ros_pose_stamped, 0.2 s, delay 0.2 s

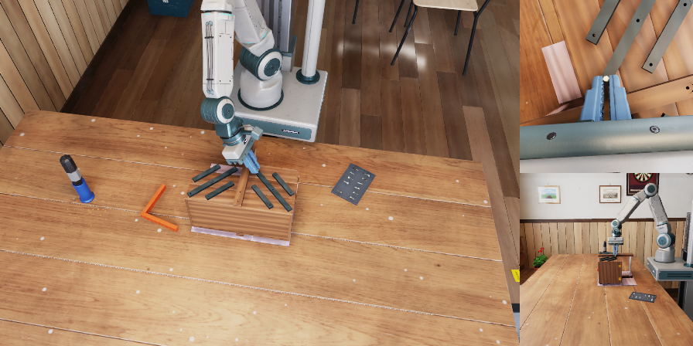R 440 66 960, 5 44 -90, 99 -16 -3, 6. Base. Camera 1179 246 1937, -59 -13 -80, -22 98 0
pose: {position: {x: 0.4400, y: 0.0665, z: 0.9604}, orientation: {x: -0.745, y: -0.627, z: -0.163, w: 0.157}}
gripper: {position: 0.0060}
base: {forward: 0.0000, left: 0.0000, turn_left: 0.000}

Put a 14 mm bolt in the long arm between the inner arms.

pose: {position: {x: 0.4400, y: 0.0665, z: 0.9606}, orientation: {x: -0.745, y: -0.627, z: -0.163, w: 0.157}}
gripper: {position: 0.0210}
